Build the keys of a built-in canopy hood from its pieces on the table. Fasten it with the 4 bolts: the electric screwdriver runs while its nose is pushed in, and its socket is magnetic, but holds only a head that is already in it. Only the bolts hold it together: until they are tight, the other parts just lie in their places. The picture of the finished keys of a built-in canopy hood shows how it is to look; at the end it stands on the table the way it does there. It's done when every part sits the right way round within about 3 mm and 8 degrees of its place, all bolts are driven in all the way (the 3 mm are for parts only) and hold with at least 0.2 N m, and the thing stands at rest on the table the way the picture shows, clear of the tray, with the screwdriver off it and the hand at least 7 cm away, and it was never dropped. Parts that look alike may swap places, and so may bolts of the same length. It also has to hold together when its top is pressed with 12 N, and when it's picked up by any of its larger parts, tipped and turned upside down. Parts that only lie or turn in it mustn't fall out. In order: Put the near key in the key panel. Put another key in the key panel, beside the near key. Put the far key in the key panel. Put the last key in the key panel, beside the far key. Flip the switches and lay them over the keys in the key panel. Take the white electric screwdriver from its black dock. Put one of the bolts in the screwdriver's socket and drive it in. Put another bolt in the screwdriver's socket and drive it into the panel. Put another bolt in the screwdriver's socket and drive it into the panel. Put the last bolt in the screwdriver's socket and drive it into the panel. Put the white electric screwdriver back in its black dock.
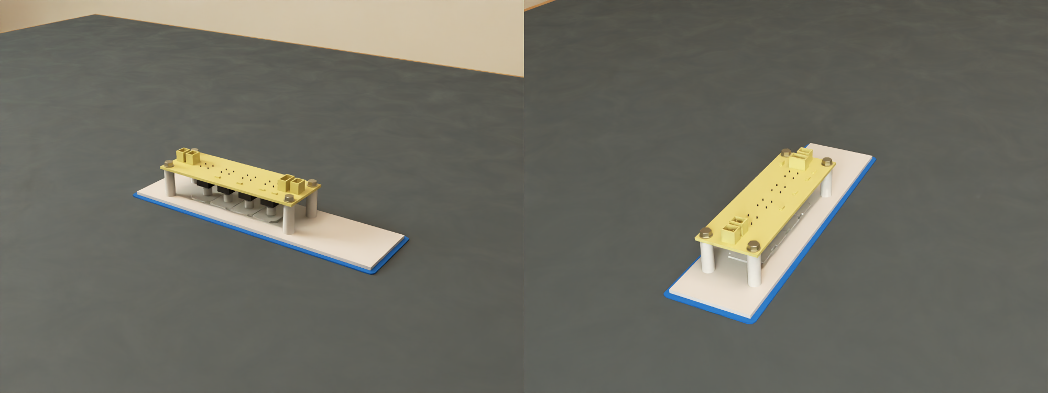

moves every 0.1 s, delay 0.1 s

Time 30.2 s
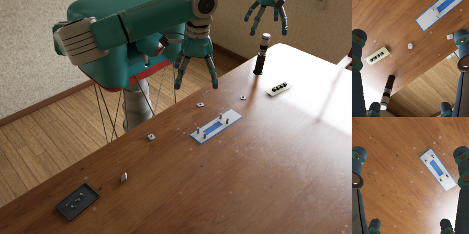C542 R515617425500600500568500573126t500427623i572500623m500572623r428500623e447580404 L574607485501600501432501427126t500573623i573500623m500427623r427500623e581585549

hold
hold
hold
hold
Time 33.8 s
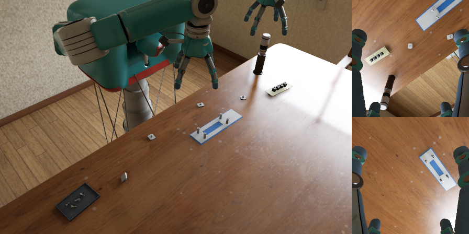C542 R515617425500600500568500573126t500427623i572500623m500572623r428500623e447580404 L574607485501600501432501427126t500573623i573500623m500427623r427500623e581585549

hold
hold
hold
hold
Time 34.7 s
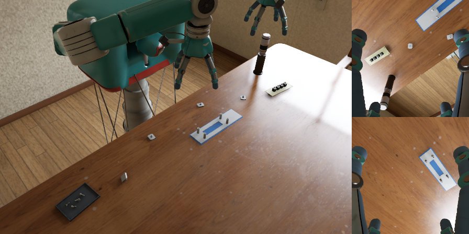C542 R515617425500600500568500573126t500427623i572500623m500572623r428500623e447580404 L574607485501600501432501427126t500573623i573500623m500427623r427500623e581585549

hold
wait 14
Li505500498r495500498
Li512500494r488500494
Li516500491r484500491
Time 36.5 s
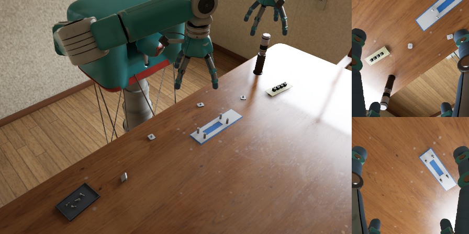C542 R515617425500600500568500573126t500427623i572500623m500572623r428500623e447580404 L574607485501600501432501427126t500573623i575500622m500427623r425500622e581585549

hold
Li511500492r489500492
Li510500492r490500492
hold
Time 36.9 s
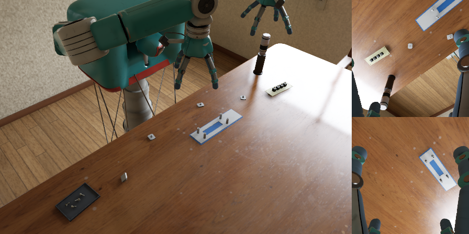C542 R515617425500600500568500573126t500427623i572500623m500572623r428500623e447580404 L574607485501600501432501427126t500573623i590500613m500427623r410500613e581585549

hold
hold
Ri504500498r496500498
Ri511500494r489500495
Ri517500490r483500490
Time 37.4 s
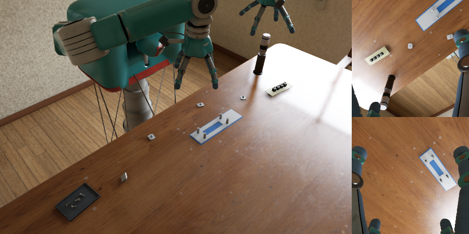C542 R515617425500600500568500573126t500427623i573500623m500572623r427500623e447580404 L574607485501600501432501427126t500573623i596500608m500427623r404500608e581585549

Ri516500491r484500490
Ri512500492r487500490
Ri508500494r490500493
Ri505500496r495500496
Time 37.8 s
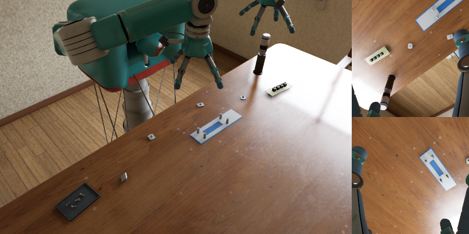C542 R515617425500600500568500573126t500427623i592500613m500572623r410500613e447580404 L574607485501600501432501427126t500573623i596500608m500427623r404500608e581585549

Rr497500498
Ri503500497
Ri503500497
hold
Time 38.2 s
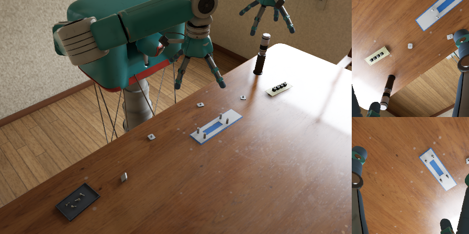C542 R515617425500600500568500573126t500427623i594500610m500572623r404500608e447580404 L574607485501600501432501427126t500573623i596500608m500427623r404500608e581585549

Ri502500498
hold
hold
Ri502500498
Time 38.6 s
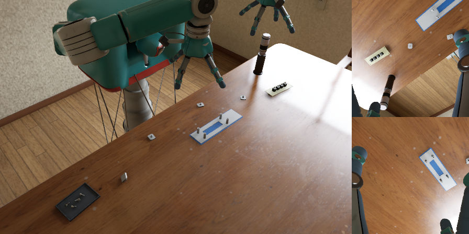C542 R515617425500600500568500573126t500427623i593500612m500572623r404500609e447580404 L574607485501600501432501427126t500573623i596500608m500427623r404500608e581585549

Ri502500498
hold
Ri504500496
hold
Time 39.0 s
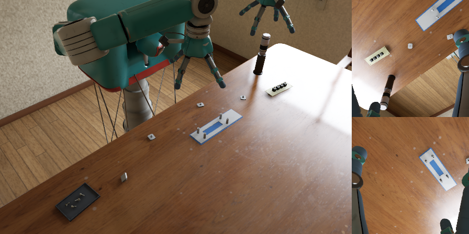C542 R515617425500600500568500573126t500427623i592500613m500572623r404500609e447580404 L574607485501600501432501427126t500573623i596500608m500427623r404500608e581585549

R497501500t500509500m500492500
R493505498500498500500t500512500m500488500e491496498
R487511494500495500500t500511500m500489500
R479517491500492500500t500508499m500490499
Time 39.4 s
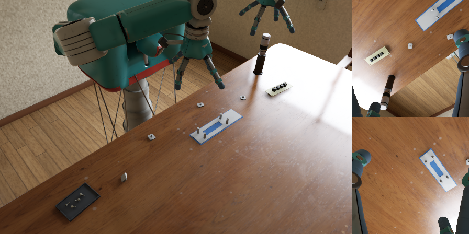C542 R514619425500600500567500574117t500435624i592500612m500565624r404500609e446580404 L574607485501600501432501427126t500573623i596500608m500427623r404500608e581585549

R473524487500489500500t500507500m500489500
R469530484500485500500t500506500m500489500
R466532483500483500500t500506500m500488500
R465533484500482500500t500506500m500489498e463515486
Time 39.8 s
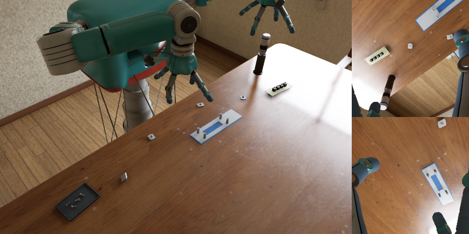C542 R503629419500600500554500584095t500445623i592500612m500553623r404500609e435585397 L574607485501600501432501427126t500573623i596500608m500427623r404500608e581586549

R466533483500482500500t500507500m500489495
R467534483500482500500t500507500m500488491
R468535484500482500500t500508499m500487490e466523492
R468534484500482500500t500508497m500488492
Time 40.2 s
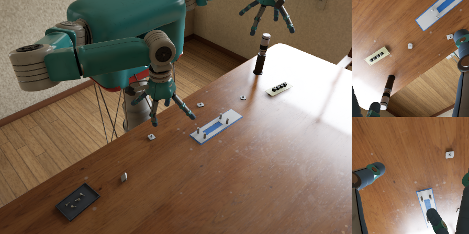C542 R489644411500600500530499596072t500453623i592500612m500538619r404500609e419592392 L574607485501600501432501427126t500573623i596500608m500427623r404500608e581585550

R469535485500482500500t500509494m500490496
R470537486500482501500t500510491m500497498
R472539486500482501500t500512491m500497500
R474540487500482500500t500510494m500498500
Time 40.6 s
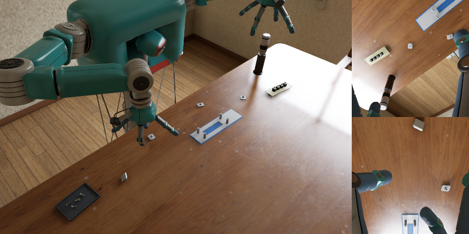C542 R476660404500600501503499600049t500464618i592500612m500526611r404500609e405600390 L574607485501600501432501427126t500573623i596500608m500427623r404500608e581585550

R476542488500483500500t500508497
R478543489499484500500t500500502m500495498
R482541490499487500500t500504499i502500498m500485492r502500502
R486538493500490500500t500512493i499500500m500476483r504500504
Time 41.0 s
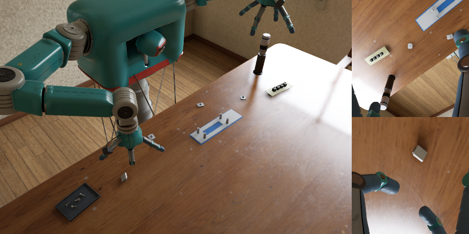C542 R465682398500600500475500597036t500473613i592500612m500523610r404500609e395609391 L574607485501600501432501427126t500573623i596500608m500427623r404500608e581585550

R490531495500494499500t500502498i504500496m500504502r500500499e497510500
R493523498500497499500
R496514499i508500493r497500497
R498507500
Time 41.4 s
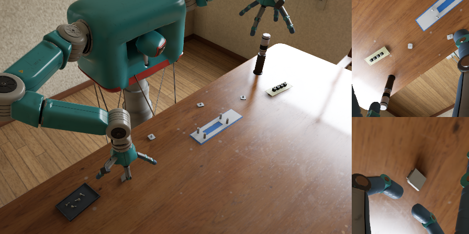C542 R461694396500600501467499595025t500478610i591500613m500516608r406500610e394612391 L574607485501600501432501427126t500573623i596500608m500427623r404500608e581586549

Rr499500500
R500499500i503500497
hold
hold
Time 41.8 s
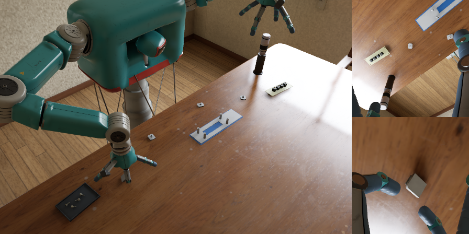C542 R461696396500600501467499595035t500475611i596500609m500524611r403500608e394614390 L574607485501600501432501427126t500573623i596500608m500427623r404500608e581586549

hold
Ri502500499
hold
hold
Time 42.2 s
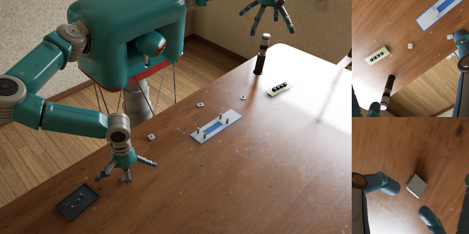C542 R461696396500600501467499595035t500475611i595500610m500524611r404500609e395614390 L574607485501600501432501427126t500573623i596500608m500427623r404500608e581586549

hold
hold
hold
hold
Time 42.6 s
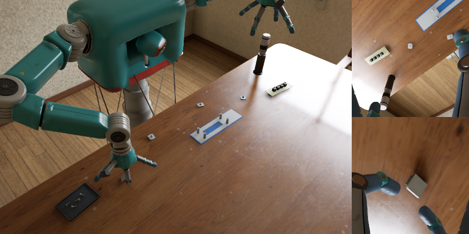C542 R461696396500600501467499595035t500475611i596500609m500524611r404500609e395614390 L574607485501600501432501427126t500573623i596500608m500427623r404500608e581586549

hold
hold
hold
hold
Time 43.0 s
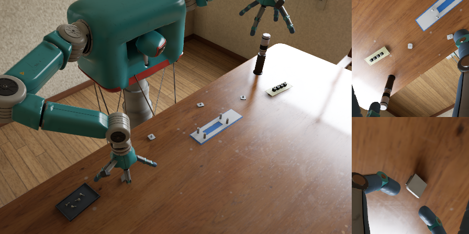C542 R461696396500600501467499595035t500475611i596500608m500524611r404500609e395614390 L574607485501600501432501427126t500573623i596500608m500427623r404500608e581586549

hold
hold
hold
hold
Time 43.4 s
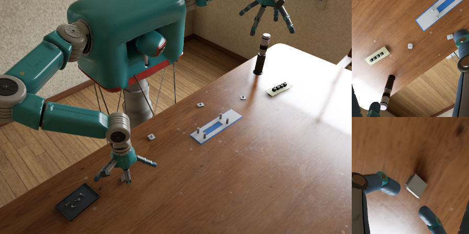C542 R461696396500600501467499595035t500475611i596500608m500524611r404500609e395614390 L574607485501600501432501427126t500573623i596500608m500427623r404500608e581586549

hold
hold
hold
hold
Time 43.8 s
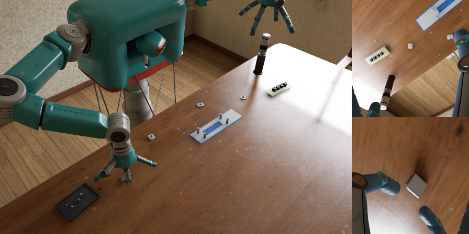C542 R461696396500600501467499595035t500475611i596500608m500524611r404500609e395614390 L574607485501600501432501427126t500573623i596500608m500427623r404500608e581586549

hold
hold
hold
hold
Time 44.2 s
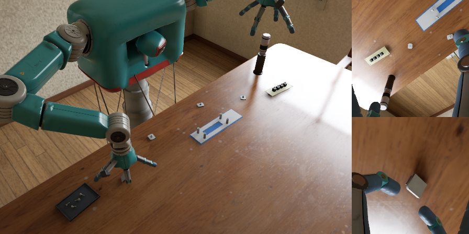C542 R461696396500600501467499595035t500475611i596500608m500524611r404500609e395614390 L574607485501600501432501427126t500573623i596500608m500427623r404500608e581586549

hold
hold
hold
hold
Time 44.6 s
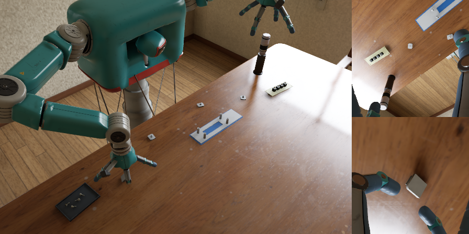C542 R461696396500600501467499595035t500475611i596500608m500524611r404500609e395614390 L574607485501600501432501427126t500573623i596500608m500427623r404500608e581586549

hold
hold
hold
hold
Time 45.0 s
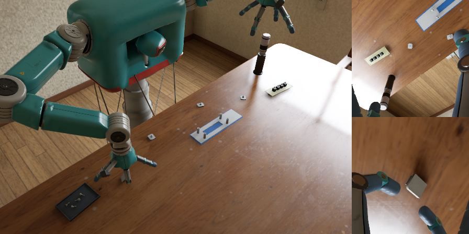C542 R461696396500600501467499595035t500475611i596500608m500524611r404500609e395614390 L574607485501600501432501427126t500573623i596500608m500427623r404500608e581586549

hold
hold
R499500501
R497504500
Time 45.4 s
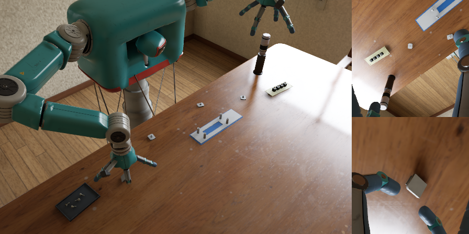C542 R461696396500600501467499595035t500475611i596500608m500524611r404500609e395614390 L574607485501600501432501427126t500573623i596500608m500427623r404500608e581586549

R496506500
R496507500500501500500
R496506500
R496505500
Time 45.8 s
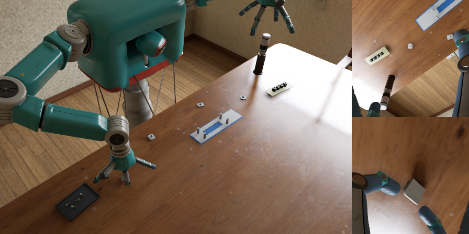C542 R460699395500600501468499595035t500475611i596500608m500524611r404500609e394615391 L574607485501600501432501427126t500573623i596500608m500427623r404500608e581586549

R496505499
R497504499
R498502500
hold
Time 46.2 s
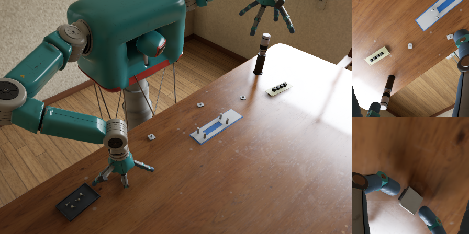C542 R459702395500600501468499595035t500475611i596500608m500524611r404500609e393616391 L574607485501600501432501427126t500573623i596500608m500427623r404500608e581586549

hold
Rt500504500m500496500
Rt500505500m500495500
Rm500495500
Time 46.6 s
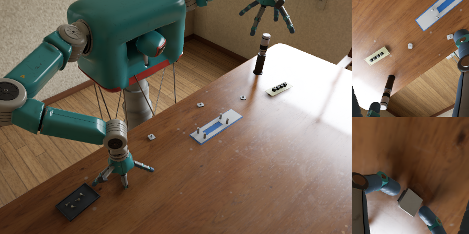C542 R458702395500600501468499595034t500476611i596500608m500524611r404500609e393616391 L574607485501600501432501427126t500573623i596500608m500427623r404500608e581586549

Rt500504500m500495500
Rt500503500m500495500
Rt500503500m500495500
Rt500499499i499500501m500498498
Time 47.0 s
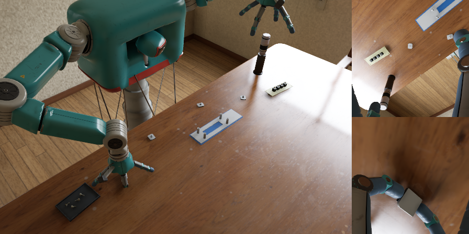C542 R458702395500600501468499595024t500481611i596500608m500518612r404500609e393616391 L574607485501600501432501427126t500573623i596500608m500427623r404500608e581586549

Rt500500499i496500503m500498498r502500501
Ri496500504r503500502
Rt500502499i495500504m500497499r503500502
Ri496500503r504500503
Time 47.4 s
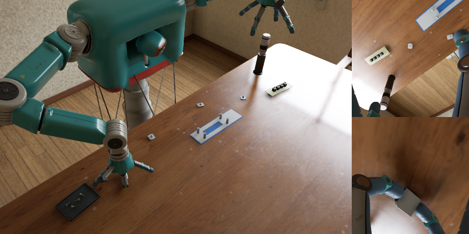C542 R459702395500600501468499595023t500481611i594500611m500517611r406500610e393616391 L574607485501600501432501427126t500573623i596500608m500427623r404500608e581586549

hold
Ri498500502
Rr503500502
Ri498500501
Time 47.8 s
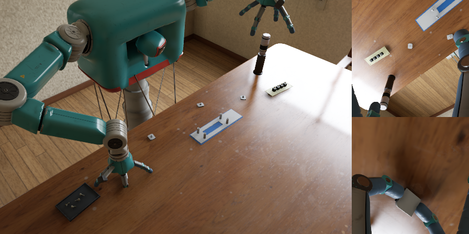C542 R458702395500600501468499595023t500481611i590500614m500517611r410500613e393616391 L574607485501600501432501427126t500573623i596500608m500427623r404500608e581586549

Ri501500499
Rr501500501
Ri499500500
Ri498500501
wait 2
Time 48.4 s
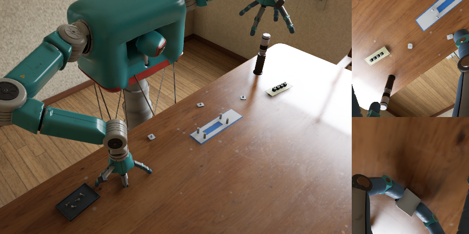C542 R458702395500600501468499595023t500481611i588500615m500517611r412500615e393616391 L574607485501600501432501427126t500573623i596500608m500427623r404500608e581586549

hold
hold
hold
hold
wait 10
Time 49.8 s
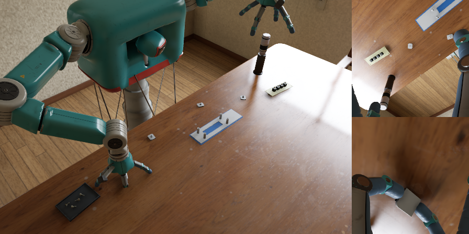C542 R458702395500600501468499595023t500481611i588500615m500517611r412500615e393616391 L574607485501600501432501427126t500573623i596500608m500427623r404500608e581586549

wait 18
Lt500499500m500501500
L498499499t500491500m500509500
R500496500 L496501497t500488500m500512500e499497500
R500491501 L493504493499501501500t500489500m500511500e498494499
R501486501 L490507490499503502500t500492500m500511500e497494498
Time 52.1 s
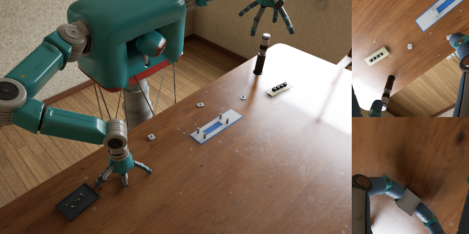C542 R459702395500600501468499595023t500481611i588500615m500517611r412500615e393616391 L574607485501600501432501427116t500565624i596500608m500435624r404500608e580585549

R504480504 L487510488498505504500t500494500m500511500e497495496
R509473506 L485512485497507507500t500495500m500511500e497495496
R515466509 L485513483496510509500t500495500m500511500
R519463513502500498500 L485514483495512510500t500494500m500511498
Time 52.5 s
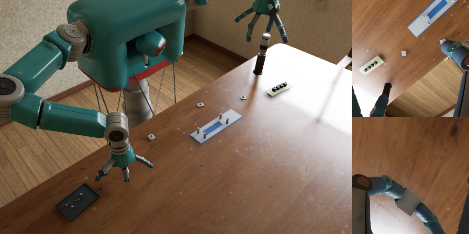C542 R461694396500600501468500595023t500481611i588500615m500517611r412500615e394612391 L569612479494600498427495432094t500556624i596500608m500448624r404500608e579583548

R525463516506500494500 L484515483495513511500t500492500m500511495e502514491
R528465518511500489500 L484515483494512511500t500492499m500512491
R531468520516501485500 L484515483493512511500t500492499m500513490
R533471521519501481500 L484514483493512511500t500493497m500512492
